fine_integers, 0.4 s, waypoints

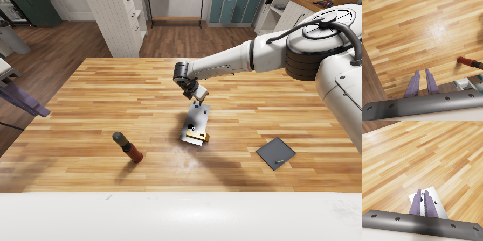R 599 -100 67, 40 -36 -84, -72 -70 -4, 11. L 380 442 232, 0 0 -100, -14 -99 0, 20. Base. Head 0 55. Camera 142 0 524, 57 0 -82, 0 -100 0
59902,-10036,6686,26204,-11227,7822,1088,38047,44190,23207,31330,-2226,-25,2029,0,0,0,-2,9602

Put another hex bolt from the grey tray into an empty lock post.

59904,-10089,5909,26202,-11227,7825,690,38026,44225,23160,31302,-2197,230,2029,-19,1,1,1,9598
